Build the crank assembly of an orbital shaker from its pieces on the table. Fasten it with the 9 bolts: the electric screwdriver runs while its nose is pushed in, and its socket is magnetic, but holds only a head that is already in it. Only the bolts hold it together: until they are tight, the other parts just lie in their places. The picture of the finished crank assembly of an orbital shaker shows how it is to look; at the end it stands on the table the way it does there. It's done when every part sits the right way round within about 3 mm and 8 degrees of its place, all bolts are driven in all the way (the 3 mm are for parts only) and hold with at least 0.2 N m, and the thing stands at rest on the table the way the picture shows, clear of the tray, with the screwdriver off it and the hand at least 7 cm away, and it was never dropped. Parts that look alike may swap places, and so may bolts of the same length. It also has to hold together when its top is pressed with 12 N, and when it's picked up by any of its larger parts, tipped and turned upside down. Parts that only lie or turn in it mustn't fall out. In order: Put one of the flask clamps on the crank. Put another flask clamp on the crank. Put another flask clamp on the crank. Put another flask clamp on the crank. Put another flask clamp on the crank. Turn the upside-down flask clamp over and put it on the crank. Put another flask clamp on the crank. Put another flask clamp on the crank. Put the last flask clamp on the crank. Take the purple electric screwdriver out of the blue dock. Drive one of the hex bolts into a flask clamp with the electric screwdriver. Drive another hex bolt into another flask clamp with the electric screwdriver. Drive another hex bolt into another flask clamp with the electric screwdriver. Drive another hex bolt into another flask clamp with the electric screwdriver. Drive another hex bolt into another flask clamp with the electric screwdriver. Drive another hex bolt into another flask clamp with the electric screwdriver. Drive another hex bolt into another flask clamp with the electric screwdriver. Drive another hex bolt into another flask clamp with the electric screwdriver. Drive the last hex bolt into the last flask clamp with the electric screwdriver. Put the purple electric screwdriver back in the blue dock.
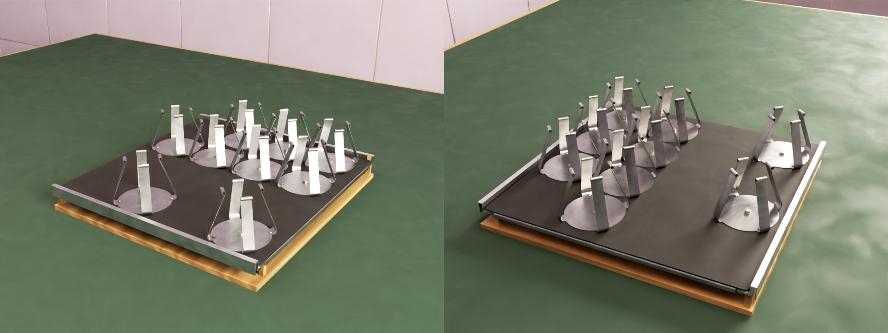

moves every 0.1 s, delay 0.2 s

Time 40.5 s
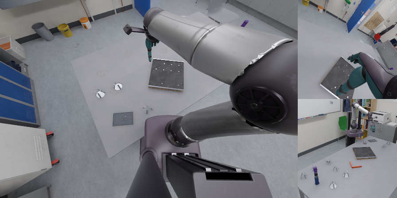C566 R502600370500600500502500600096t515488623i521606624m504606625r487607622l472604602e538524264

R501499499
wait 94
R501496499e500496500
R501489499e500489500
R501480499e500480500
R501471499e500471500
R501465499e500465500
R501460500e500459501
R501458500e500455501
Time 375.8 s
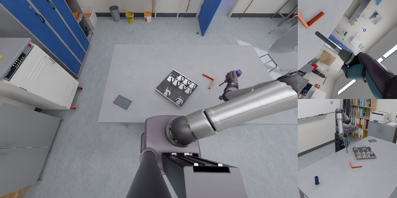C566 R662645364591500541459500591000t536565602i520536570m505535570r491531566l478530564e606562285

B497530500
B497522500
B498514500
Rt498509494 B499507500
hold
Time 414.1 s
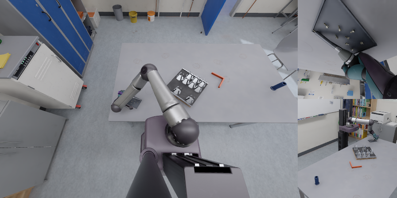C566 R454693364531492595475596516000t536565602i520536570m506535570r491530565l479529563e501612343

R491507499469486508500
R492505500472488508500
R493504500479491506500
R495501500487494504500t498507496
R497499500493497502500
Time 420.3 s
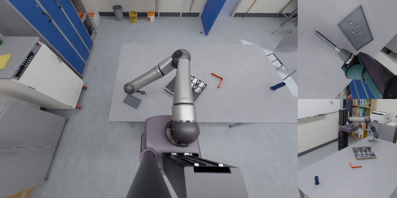C566 R467686373507538592462586467000t536565602i520536570m505535570r491531565l479529563e544595349

R557477521500498508500t498506496
R559478521500498509500
R559478520500498510500
R560478520500498511500e563480455
R560477521500497511500
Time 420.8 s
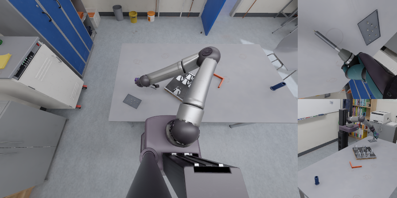C566 R489677382500538592454582466000t536565602i520536570m505535570r491531565l479529563e572585340

R561477522500497512500
R563478522500497513500t498506497
R564479522500497514500i501507485
R565480522501497515500m501507486
R563478523501496516500e485454474
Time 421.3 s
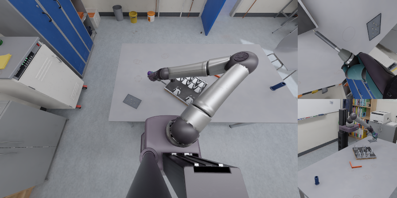C566 R513669391491537592443574465000t536565602i520536570m505535570r491531565l479529563e593575320

R562477522501496517500e485466482
R561478520500496517500
R561480517500496517500
R561481517500496518500
R561483517501496518500m500508487
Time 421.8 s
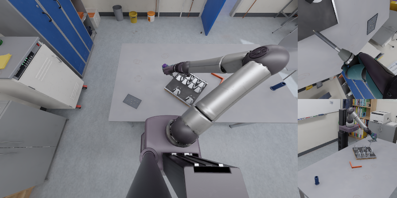C566 R538661400479532592429560463000t536565602i520536570m506535570r491531565l479529563e592560309

R562484518501496519500
R562485518501495519500t498507496
R561486517500495519500e524540506
R559488515500496519500i502507485m499508487
R549491512500497516500
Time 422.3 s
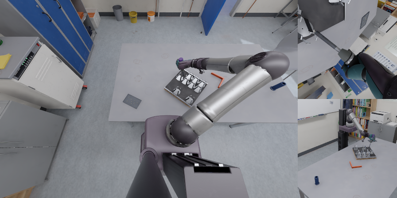C566 R563654408466524591418541459000t536565602i520536570m506535570r491531565l479529563e597566308

R538494508501498512500
R522495504501498507500
R510497501
hold
hold
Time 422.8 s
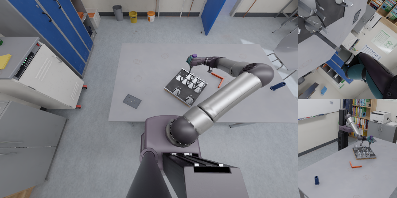C566 R581650412458515589413523455000t536565602i520536570m505535570r491531565l479529563e604581311

hold
hold
Rt497506495
hold
Rm500508487
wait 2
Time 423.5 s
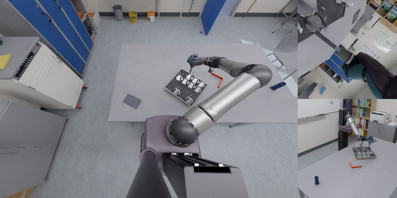C566 R582650413457514589413522455000t535566601i520536570m505535570r491531565l479529563e605582311

Rt498505497
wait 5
Rt498505498r499511490
hold
hold
Rt498505497
hold
hold
hold
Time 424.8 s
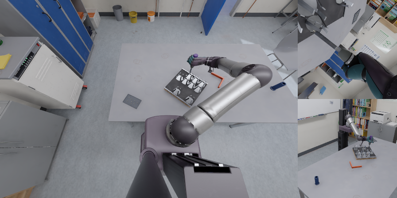C566 R582650413457514589413522455000t536565602i520536570m505535570r491531565l479529563e605582311

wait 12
Rt498505496
hold
Rm500508488
hold
hold
R501498498499503500500
R506498495500507501500
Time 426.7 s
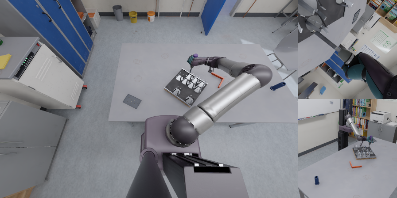C566 R582650413457514589413522455000t536566601i520536570m506535570r491531565l479530563e605582311

R514498488500515502500
R525498480501525504500t499504498
R534498471501534505500e521482445
R539497464502540506500
R539499460502540506500i501507485
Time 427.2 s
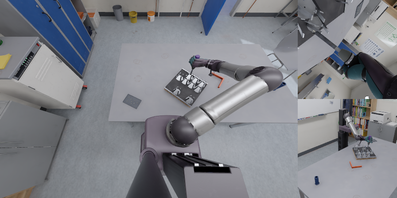C566 R588650409474512596406520472000t536565601i520536570m506535570r491531565l479529563e607579305

R534503460502537506500
R526511466502529504500
R515522477501519503500
R507530487500510501500
R502534494t498505498
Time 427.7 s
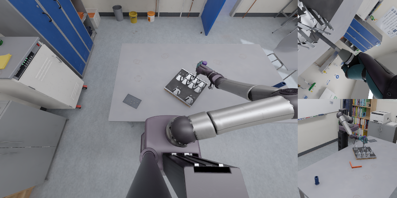C566 R604651396523508597403512522000t536565602i520536570m506535570r491531565l479530563e616576280

R500533497
R499527498
R499518499
R499509499
R499503499499500501500
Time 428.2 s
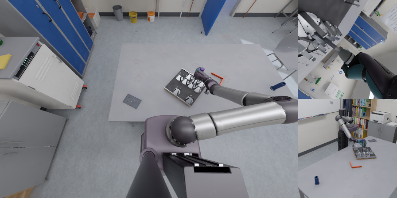C566 R606664393529507595405511528000t536565602i520536570m506535570r491531565l479530563e620587278

Re502504497
Rm500508487
hold
R499498499t497505496
Ri502507485
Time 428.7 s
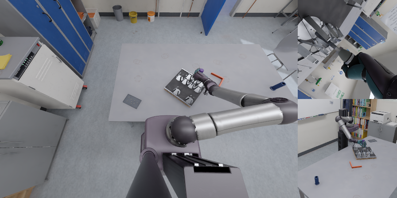C566 R606666393529508595405511528000t536565603i520536570m506535570r491531565l479530563e621590278

hold
hold
hold
R499498499500500500500
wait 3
Rr498511490
Rt498504498
hold
hold
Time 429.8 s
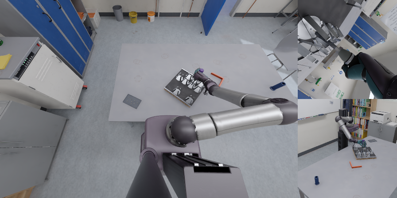C566 R606666393529508596405511528000t536566601i520536570m506535570r491531565l479530563e621591277

hold
R499500499r499511490
R499501500
R499502500
R499503500
R499503500
R499502500
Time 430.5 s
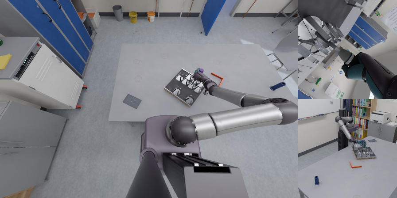C566 R606667393529508595405511528000t536565602i520536570m506535570r491531565l479530563e621591278

R499501500m499508487
R500500500
hold
R500499500t499504498
R499498501
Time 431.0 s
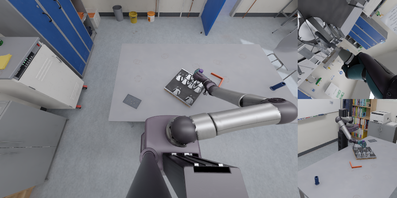C566 R606668394529508596405511528000t536565602i520536570m505535570r491531565l479530563e621592278

R498498501
R497498500i501507485
R497498498t498505497m500508487
R498498497
R500499497
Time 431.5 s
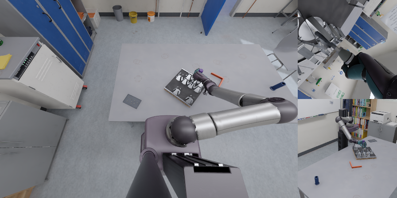C566 R606668394529508595405511528000t536565602i520536570m505535570r491531565l479530563e621592279

R501499498
hold
R500499499l500510486
hold
hold
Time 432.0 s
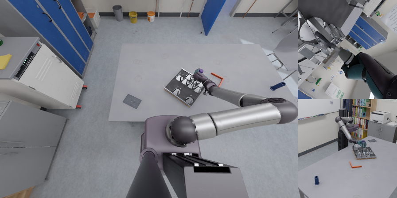C566 R606668394529508595405511528000t536565602i520536570m505535570r491531565l479530563e621592278

R499499499
hold
hold
hold
Ri502507485
Rm500508487
hold
hold
hold
hold
hold
Rt497505497
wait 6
R499499498
R498501498
hold
R499502499
R498501500t498505496i501507485
hold
R497501499
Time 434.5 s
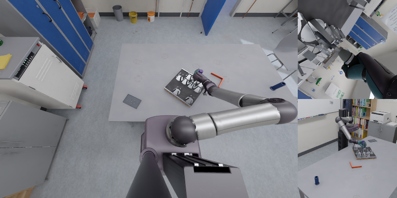C566 R606669394529508595405511528000t536565602i520536570m505535570r491531565l479530563e621593278

hold
R499500499
R501500500t499505498
R502500500
hold
R500499498t498505497i502507485
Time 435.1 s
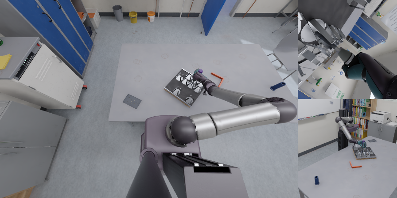C566 R606669394528508596404511528000t536566601i520536570m505535570r491531565l478530563e621593279

R499499497
R498499496
hold
R498500499
R498500501
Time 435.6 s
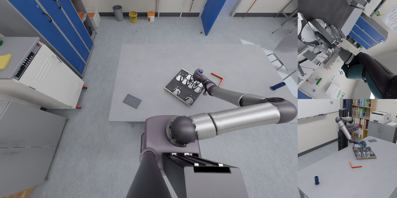C566 R606669394529508595405511528000t536565602i520536570m505535570r491531565l479530563e621593279

R498499502
hold
Rt498504497
R499499499r499511490
hold
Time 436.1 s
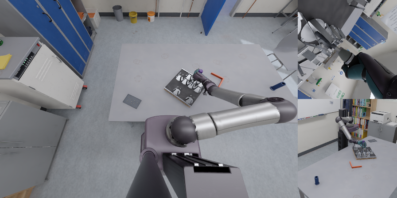C566 R606669394529508595405511528000t536565602i520536570m505535570r491531565l479530563e621593279

hold
Rt498504498
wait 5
Rm501508487e463454571
Re463454571
Re463454571
hold
hold
Rm500508487
Rt498505498
hold
Rm499508487
hold
hold
hold
hold
R499501499
R500502498t498505496
R500503498
R500503499
Rt498505497
Ri501507485
R499502500
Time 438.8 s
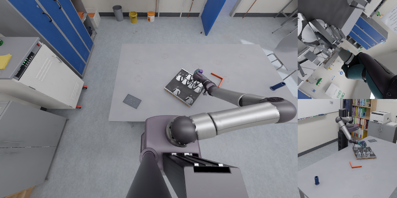C566 R606670394529508595404511528000t536565601i520536570m505535570r491531565l478530563e621593279

Rm500508487
hold
R500502499
hold
hold
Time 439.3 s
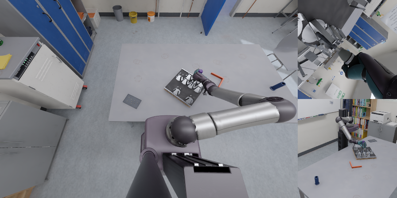C566 R606670394529509595404511528000t536565602i520536570m505535570r491531565l478530563e621593280

R499502499
hold
Ri502507485
R499502499l500510485
hold
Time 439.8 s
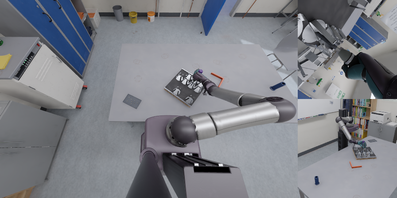C566 R606670394529509595404511528000t536565602i520536570m505535570r491531565l478530563e621593280

hold
hold
R499502499m501508487
hold
Rt498505498
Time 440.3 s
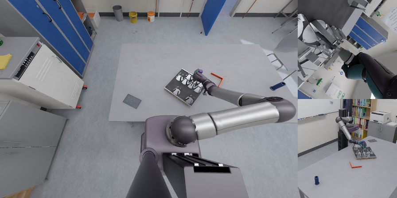C566 R606670394528509595404511528000t536565602i520536570m505535570r491531565l479530563e621593280

R500502499
hold
Rt498505497m500508487
R499502499
hold
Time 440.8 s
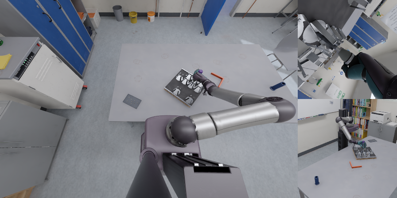C566 R606670394528509595404511528000t536565603i520537570m506535570r491531565l479530563e621593280

R499502499
hold
Rm499508487
R499502499
hold
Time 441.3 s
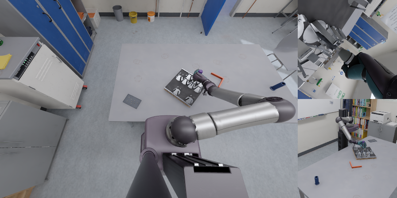C566 R606671394529509595404511528000t536565602i520537570m506535570r491531565l479530563e621593280

Rt498505496
hold
R499502499
Rt498505497
hold
hold
Rm500507487
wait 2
Rr498511490
Re445447599
Re445447599
Rt498505498e445447599
Rr499511490
R499501499
R499499498m501508487
R499495497
R499490497
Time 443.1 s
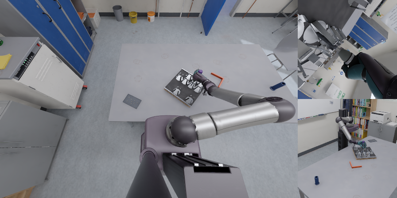C566 R606671394528509595404511528000t536565603i520537570m505535570r491531565l478530563e621593280

R499487497
R499484497t498505496
R499487497
Rm500508487
R499496500t498505497
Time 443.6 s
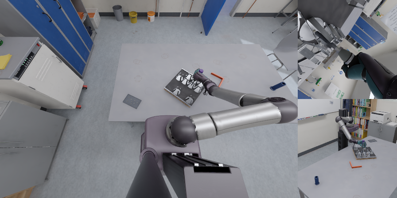C566 R606667393529508596405511528000t536565602i520537570m506535569r491531565l479530563e621591278

hold
Rm499508487
hold
hold
hold
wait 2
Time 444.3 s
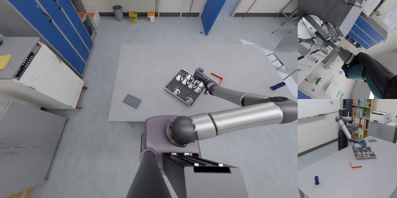C566 R606666393529508595405511528000t536565603i520537570m505535569r491531565l479530563e621590278

hold
hold
hold
hold
hold
hold
Rm500508487
hold
Rt498505498
hold
hold
hold
hold
hold
hold
Rt498506496
hold
hold
hold
hold
hold
hold
Rr499511489
hold
hold
Rt498506496
Ri501507486
Rr499511490
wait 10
R499493499
R498486499t498505497
R499473499
R498462499e492472491
R492456499499499499500m501508488
R483458498497498499500
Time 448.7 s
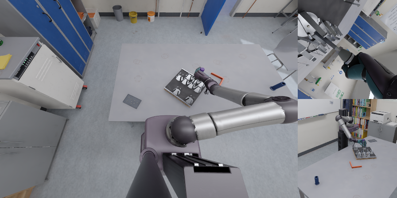C566 R606663393529508595405511528000t536565602i520537570m505535569r491531565l479530563e620587278

R468469498495495497500i502507485
R454482498493493496500
R443493498492492495500
R438500498491491494500m500508488e488482514
R436504497491490493500
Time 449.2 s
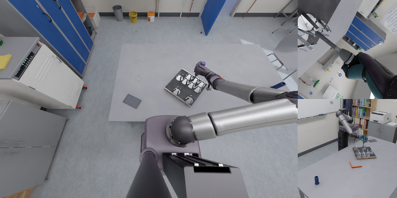C566 R598649393525511596404514523000t536565602i520537570m506535570r491531565l479530563e614573276

R435507496491490493500
R434508495491490493500m499508487
R434508494491490493500r498511490
R434508493491490493500e487492525
R435510492491490492500
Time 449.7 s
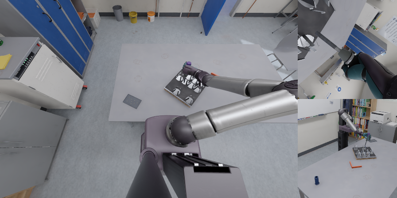C566 R572651393514520597404525509000t536565602i520537570m506535570r491531565l479530563e610567283

R434511492491490492500
R433511492492490492500
R432512492492490492500
R432513491492490491500
R433513490493490491500e444478544
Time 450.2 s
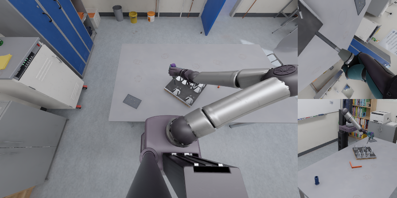C566 R546656391503530595407535492000t536565602i520537570m505535569r491531565l479530563e603564295

R434512490493490491500
R436513489493491491500r499511490
R437513489494491491500
R438514488494491491500e434488530
R439513487495491491500
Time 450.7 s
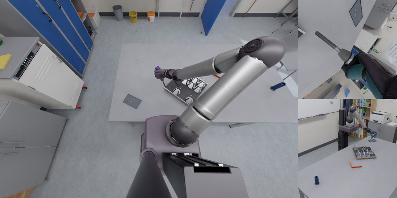C566 R519662388495539592414545476000t536565602i520537570m505535569r491531565l479530563e581554313

R440513487495491491500t498504497l500510486
R440514487495491490500m500508488
R439515487495491490500
R438516485495491490500
R437518484495490490500
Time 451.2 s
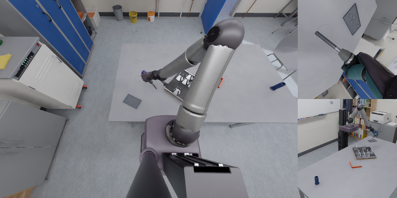C566 R494668383489546588424553462000t536565601i520537570m505535569r491531565l479530563e554550324

R436520484495490490500
R437520484496490489500t499504498
R438520483496491489500
R438519482497490489500
R439520482497490489500
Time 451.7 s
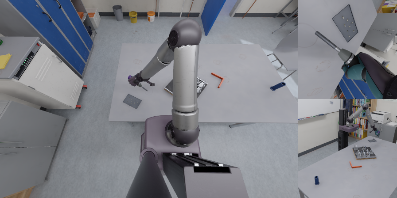C566 R468676378484554583438560449000t536565601i520537570m505535569r491531565l479530563e525552327

R439521481498490489500
R440523481498491489500i501507486r499511491
R440524479498491489500e441529483
R440523479498490489500t498504498
R442524480498490489500
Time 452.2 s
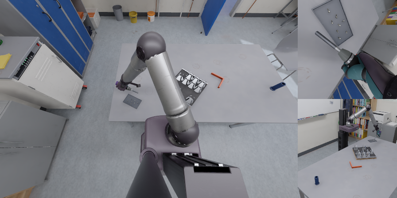C566 R443686372482559579456567440000t536565602i520537570m505535569r491531565l479530563e500560323

R446525481499491490500
R459527485500493492500m501507488
R472526489500495494500
R487521493
R496515497
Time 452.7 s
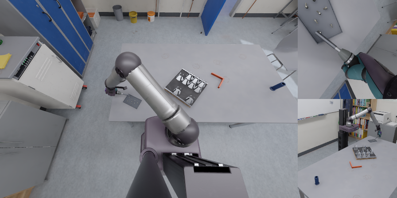C566 R420697365481563576474571435000t536565602i520537570m506535569r491531565l479530563e480573316

R501508498
R502504498499499500500m500507488r499511490
hold
Ri502507486
hold
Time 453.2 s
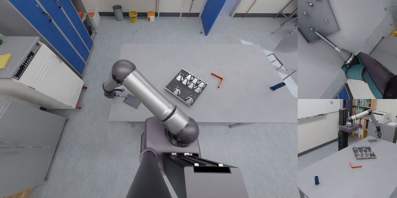C566 R417703363481563575478572434000t536565602i520537570m506535569r491531565l479530563e476580316

hold
hold
Rm499507488
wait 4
Rt497504498
R501498499500500499500
hold
Rm500507488
Ri501507486
